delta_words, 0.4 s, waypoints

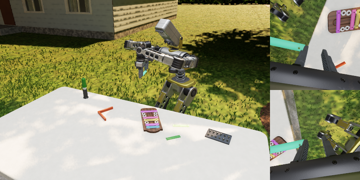R 90 578 1644, 0 100 2, 30 -2 95, 38. L 37 576 1474, 0 100 -2, -30 -2 -96, 38. Base. Camera 835, -1 43 90, 100 2 0

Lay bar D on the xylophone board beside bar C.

R left 3 up 1 tipnear 1 cw 1 open 2 L left 3 away 11 tipaway 1 cw 1 tipright 1 open 2 B504500507
